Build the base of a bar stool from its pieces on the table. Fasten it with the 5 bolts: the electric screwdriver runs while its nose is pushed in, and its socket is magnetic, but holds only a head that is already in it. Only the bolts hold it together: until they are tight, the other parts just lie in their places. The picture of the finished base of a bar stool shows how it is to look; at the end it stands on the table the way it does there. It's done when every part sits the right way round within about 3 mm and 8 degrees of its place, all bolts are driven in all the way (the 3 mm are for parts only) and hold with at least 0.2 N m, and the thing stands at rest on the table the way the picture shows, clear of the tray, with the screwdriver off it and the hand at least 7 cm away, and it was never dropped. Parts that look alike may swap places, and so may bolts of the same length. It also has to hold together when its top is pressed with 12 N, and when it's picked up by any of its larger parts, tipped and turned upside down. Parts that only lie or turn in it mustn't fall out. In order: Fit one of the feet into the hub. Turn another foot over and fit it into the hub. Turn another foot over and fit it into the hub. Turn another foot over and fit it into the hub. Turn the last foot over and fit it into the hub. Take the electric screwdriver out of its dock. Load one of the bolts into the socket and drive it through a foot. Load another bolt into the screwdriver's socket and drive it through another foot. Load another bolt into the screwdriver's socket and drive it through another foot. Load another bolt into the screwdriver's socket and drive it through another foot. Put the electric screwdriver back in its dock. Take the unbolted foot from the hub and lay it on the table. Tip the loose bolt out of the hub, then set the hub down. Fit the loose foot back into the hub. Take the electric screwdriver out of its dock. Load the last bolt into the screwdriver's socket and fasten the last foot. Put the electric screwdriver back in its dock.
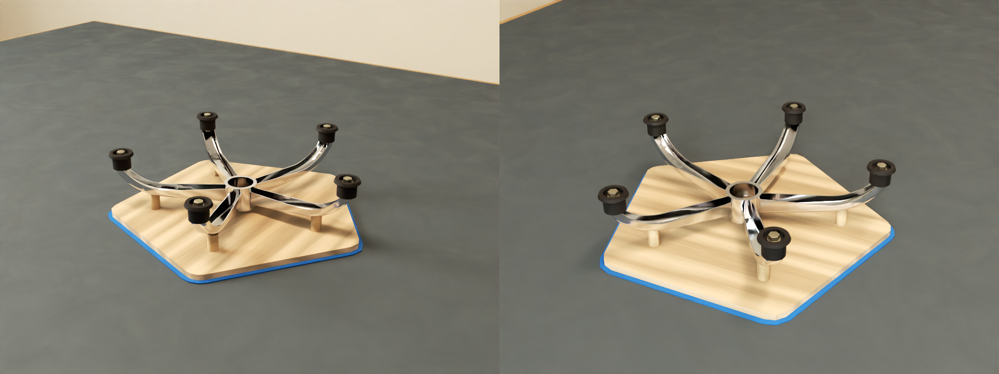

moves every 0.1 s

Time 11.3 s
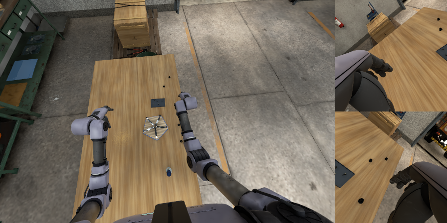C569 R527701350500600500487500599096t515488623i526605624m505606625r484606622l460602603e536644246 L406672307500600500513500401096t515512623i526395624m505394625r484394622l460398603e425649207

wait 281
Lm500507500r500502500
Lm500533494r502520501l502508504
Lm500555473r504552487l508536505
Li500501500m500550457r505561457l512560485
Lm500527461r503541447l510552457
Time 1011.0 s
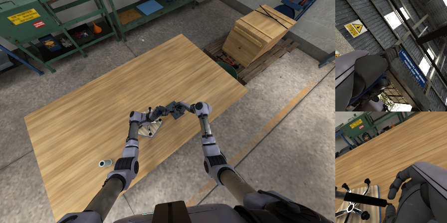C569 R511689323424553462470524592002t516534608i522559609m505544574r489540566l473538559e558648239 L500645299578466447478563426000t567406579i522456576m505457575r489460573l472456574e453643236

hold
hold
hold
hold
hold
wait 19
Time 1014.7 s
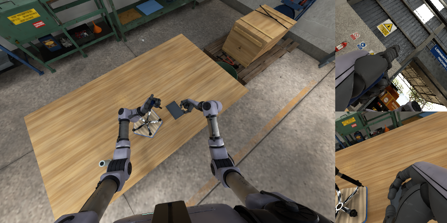C569 R526680324431565468476521595002t516534608i522559609m505544574r489540566l473538559e567648235 L490646318593475471483540410000t567405579i522456576m505458575r489460573l472456574e444644234

R519483494504501492500 L481499531489489511500
R511490496502500495500 L480499531489489511500
R506495498501500498500 L481500530490490510500
L484503525491492509500
R501500500500500500500 L488506518494494507500
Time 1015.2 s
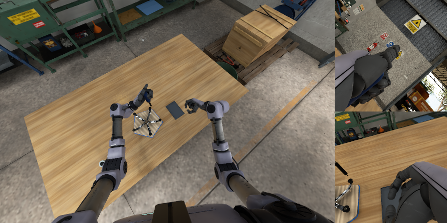C569 R532675322436572472480519596002t516534608i522559609m505544574r489540566l473538559e570649232 L480647334599489491493519402000t567405579i522456576m505458575r489460573l472456574e439643235

L493510511496496504500
L497511505498498502500
L499508502
L500504501
hold
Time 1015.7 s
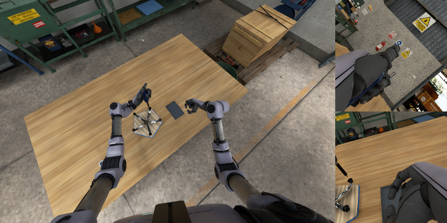C569 R532675322436572472480519596002t516534608i522559609m505544574r489540566l473538559e570649232 L478651337600492495496515401000t567405579i522456576m505458575r489460573l472456574e438642237

L500500500500500501500
hold
hold
hold
hold
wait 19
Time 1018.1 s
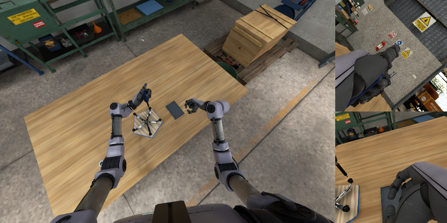C569 R532675322436572472479519596002t516534608i522559609m505544574r489540566l473538559e570649232 L478651337600492495496515401000t567405579i522456576m505458575r489460573l472456574e439642237

hold
hold
hold
hold
hold
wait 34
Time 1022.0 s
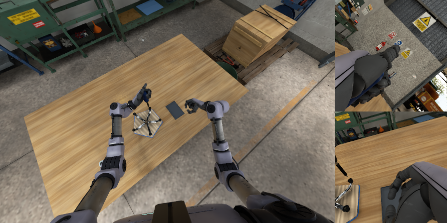C569 R532675322436572472479519596002t516534608i522559609m505544574r489540566l473538559e570649232 L478651337600492495496515401000t567405579i522456576m505458575r489460573l472456574e439642237

hold
hold
hold
hold
hold
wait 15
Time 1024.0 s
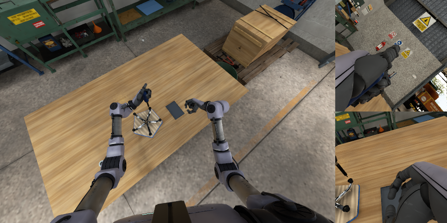C569 R532675322436572472479519596002t516534608i522559609m505544574r489540566l473538559e570649232 L478651337600492495496515401000t567405579i522456576m505458575r489460573l472456574e439642237

L501500500
L503502499
L505505498
L504507498
L503507498
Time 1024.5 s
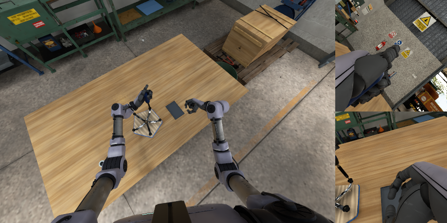C569 R532675322436572472479519596002t516534608i522559609m505544574r489540566l473538559e570649232 L480654336600492495496515401000t567405579i522456576m505458575r489460573l472456574e439642237

L501506499
L500504500
hold
hold
L500500500
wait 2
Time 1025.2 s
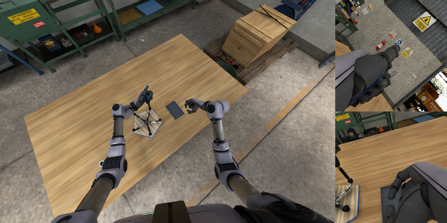C569 R532675322436572472479519596002t516534608i522559609m505544574r489540566l473538559e570649232 L480655336600492495496515401000t567405579i522456576m505458575r489460573l472456574e440642237

hold
hold
hold
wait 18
L499500501
L499500502
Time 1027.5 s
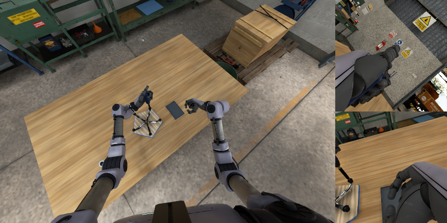C569 R532675322436572472479519596002t516534608i522559609m505544574r489540566l473538559e570649232 L480656336600492495496515401000t567405579i522456576m505458575r489460573l472456574e440642237

L499500502
hold
L500501500
hold
L500501500
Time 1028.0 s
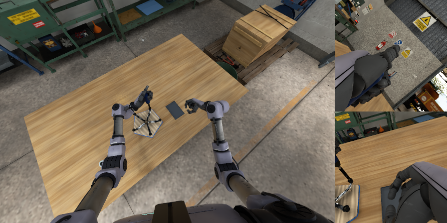C569 R532675322436572472479519596002t516534608i522559609m505544574r489540566l473538559e570649232 L480656336600492495496515401000t567405579i522456576m505458575r489460573l472456574e439642237

L500502500
L500503500
L500504501
L499505501
L499504500500500501500
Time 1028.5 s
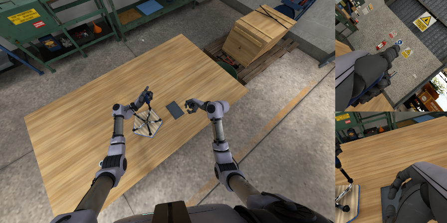C569 R532675322436572472479519596002t516534608i522559609m505544574r489540566l473538559e570649232 L480658336600492495496515401000t567405579i522456576m505458575r489460573l472456574e439641238

L500502500
hold
hold
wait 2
L499502500
L499503500
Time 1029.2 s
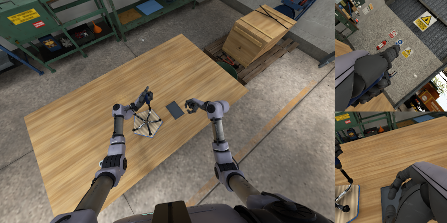C569 R532675322436572472479519596002t516534608i522559609m505544574r489540566l473538559e570649232 L480658336600493495496515401000t567406579i522456576m505458575r489460573l472456574e439641239

hold
L500503499
hold
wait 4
L499503500
hold
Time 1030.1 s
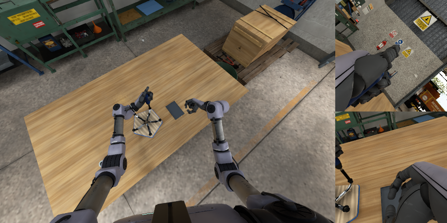C569 R532675322436572472479519596002t516534608i522559609m505544574r489540566l473538559e570649232 L480659337600493495496515401000t567406579i522456575m505458575r489460573l472456574e439641239

L499503499
hold
L499504499
hold
hold
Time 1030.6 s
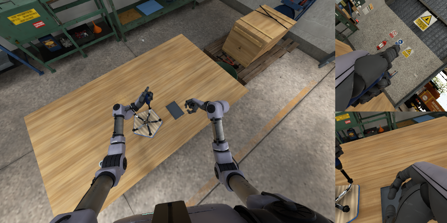C569 R532675322436572472479519596002t516534608i522559609m505544574r489540566l473538559e570649232 L480659337600493495496515401000t567406579i522456575m505458575r489460573l472456574e439641239

hold
hold
L499503499
hold
L499503499
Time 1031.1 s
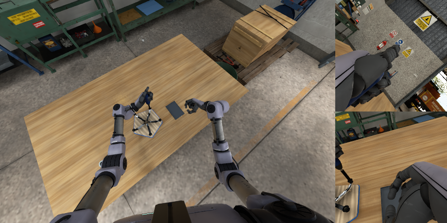C569 R532675322436572472479519596002t516534608i522559609m505544574r489540566l473538559e570649232 L480659336600493495496515401000t567406579i522456575m505458575r489460573l472456574e439641239

L499504499
hold
hold
hold
hold
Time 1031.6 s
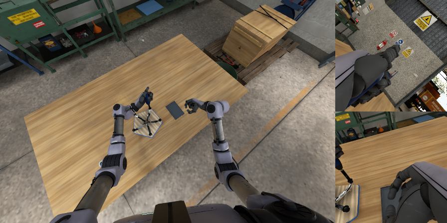C569 R532675322436572472479519596002t516534608i522559609m505544574r489540566l473538559e570649232 L480660336600493495496515401000t567406579i522456575m505458575r489460573l472456574e439641239

hold
L499503499
hold
hold
Lm500500496
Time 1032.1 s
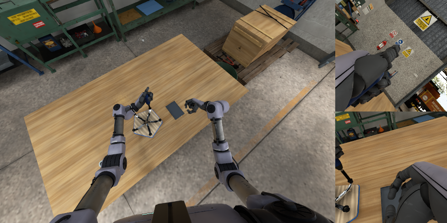C569 R532675322436572472479519596002t516534608i522559609m505544574r489540566l473538559e570649232 L480660336600493495496515401000t567406579i522456575m505458575r489460573l472456574e439641239

L499503499
hold
L499503499m500500495
R500500500 Lr500500496
hold
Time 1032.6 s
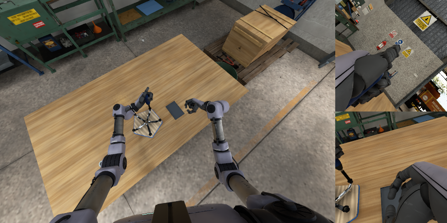C569 R532675322436572472479519596002t516534608i522559609m505544574r489540566l473538559e570649232 L480660337600493495496516401000t568406579i522456575m505458574r489460573l472456574e439641239

hold
hold
L499504499
hold
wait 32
L499502498
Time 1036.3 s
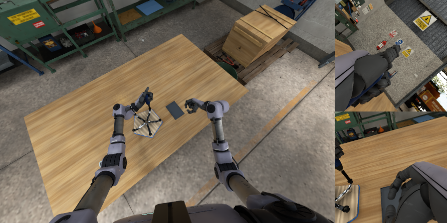C569 R532675323436572472479519596002t516534608i522559609m505544574r489540566l473538559e570649232 L480660337600493495496515401000t568406579i522456575m505458574r489460573l472456574e439641240

L499500498
L499498498
L499494499
L500488499
L500480501
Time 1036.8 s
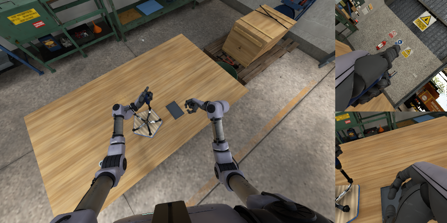C569 R532675322436572472479519596002t516534608i522559609m505544574r489540566l473538559e570649232 L480657336600493495496515401000t567406579i521457575m505458574r489460573l472457573e439642238

L501481501i500501497r500500496
L501486500
L501491500
hold
hold
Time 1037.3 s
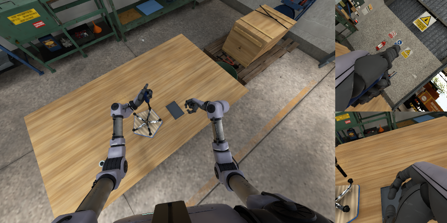C569 R532675322436572472479519596002t516534608i522559609m505544574r489540566l473538559e570649232 L480651336600493495496515401000t567406579i521457575m505458574r489461572l472457573e440643236

hold
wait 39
L500498500
L500497500
L498495498
L496492495
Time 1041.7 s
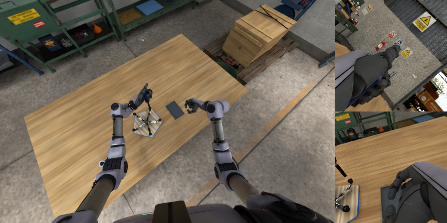C569 R532675322436572472479519596002t516534608i522559609m505544574r489540566l473538559e570649232 L480650336600492495496515401000t567406579i521457575m505458574r489461572l472457573e440643235

L492489486
L488486477
L483485469
L480484465
L478483462
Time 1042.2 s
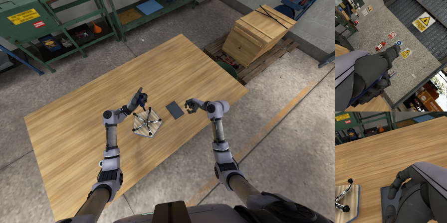C569 R532675322436572472479519596002t516534608i522559609m505544574r489540566l473538559e570649232 L473643323600493495496515401000t567406579i521457575m505458574r489461572l472457573e434647220

L477483461
L478485459501500499500
L480487460
L481487461i500501497
L479486462
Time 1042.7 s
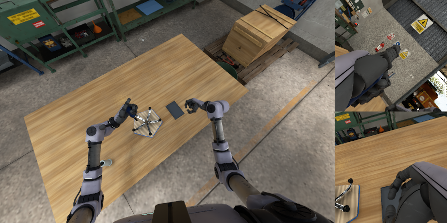C569 R532675322436572472479519596002t516534608i522559609m505544574r489540566l473538559e570649232 L462635302600492496497515401000t567406579i521457574m505458574r489461572l472457573e415644199

L480486465
L484489471500501499500r500499496
L489492479
L493496487
L497498494i500500497
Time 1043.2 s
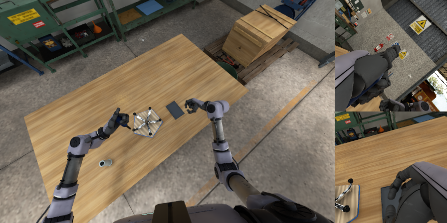C569 R532675322436572472479519596002t516534608i522559609m505544574r489540566l473538559e570649232 L454631288600492495497515401000t567406579i521457574m505458574r489461572l472457573e397632186

hold
hold
hold
hold
hold
B496504505
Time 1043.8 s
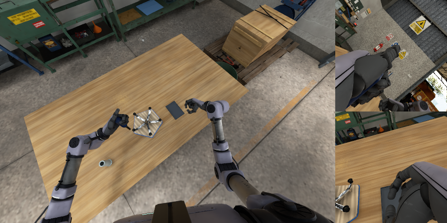C569 R532675322436572472479519596002t516534608i522559609m505544574r489540566l473538559e570649232 L454630288599491495496515401000t567406579i521457574m505458574r489461572l472457573e396632186

B488513517
B477524532
B468534545
B462540553
B459542557
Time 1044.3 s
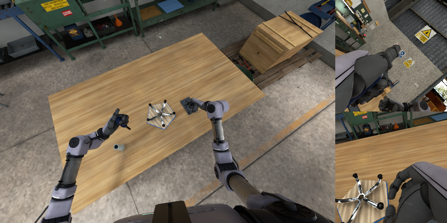C569 R531674317437572471478519596002t516534608i522559609m505544574r489540566l473538559e574648228 L454630281600491496498515401000t567406579i521457574m505458574r489461572l472457573e400632183

B462539552
B468533544
B477524532
Lm500500496 B489512517
hold
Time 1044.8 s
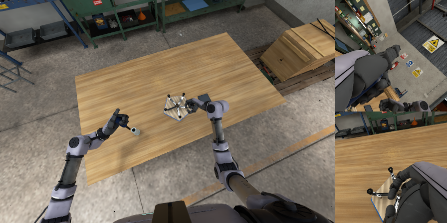C569 R530674322436572472480519596002t516534608i522559609m505544574r489540566l473538559e568648232 L452630287600491495496515401000t567406579i521457574m505459573r489461572l472457573e394631186

hold
Lm500500495
hold
hold
hold
